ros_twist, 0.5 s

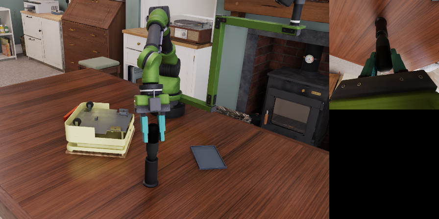R 461 335 926, 20 30 -93, -83 56 0, 37. Camera 1057 870 1362, -70 -59 -40, -66 75 5

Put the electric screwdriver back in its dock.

twist: {linear: {x: -0.001, y: 0.001, z: -0.016}, angular: {x: 0.00, y: 0.00, z: 0.00}}
gripper: {position: 0.027}
